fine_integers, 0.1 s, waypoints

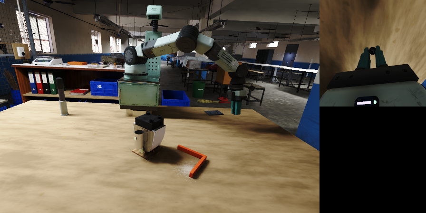R 221 565 109, 17 7 -98, 95 27 18, 19. Camera 1076 125 413, -95 1 -32, 0 100 4
22083,56480,10931,18294,24233,2400,1920

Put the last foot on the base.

25699,53908,13277,16447,24600,3735,1468
